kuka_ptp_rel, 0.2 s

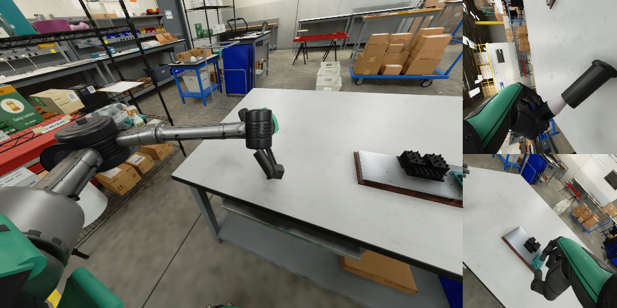R joints 145 83 -100 111 96 -80 16, 497 -335 287, 0 0 -100, 97 24 0, 10, tips 18 30 106, 17 65 108, 6 43 74, -10 41 66, -22 39 59. L joints 98 47 -86 119 24 -88 22, 598 182 144, 42 68 -60, -85 53 0, 28, tips 16 -25 124, 21 -68 125, 4 -68 125, -12 -68 122, -28 -65 109. Torso joints 147. Base. Head 26 28. Camera 195 41 432, 65 38 -65, 42 -90 -11

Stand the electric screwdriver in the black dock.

R: PTP_REL {A1 0.01, A2 -0.03, A3 0.01, A4 0.03, A5 -0.01, A6 -0.02, A7 0.05}
R: GRIP(9.2)
L: PTP_REL {A1 0.39, A2 -0.49, A3 -1.38, A4 1.40, A5 -2.73, A6 0.11, A7 -1.83}
L: GRIP(13.7)
